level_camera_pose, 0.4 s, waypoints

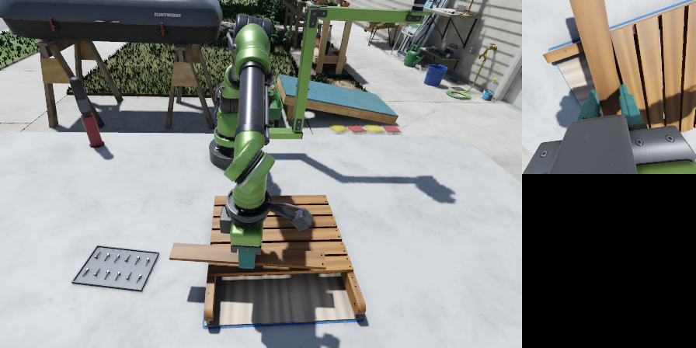R -4 445 345, 1 99 10, 4 -11 99, 32. Camera 551, 3 60 80, 100 -5 0
R499611336501599510504489599032

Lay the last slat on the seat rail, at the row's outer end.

R516617329500599512494488599001
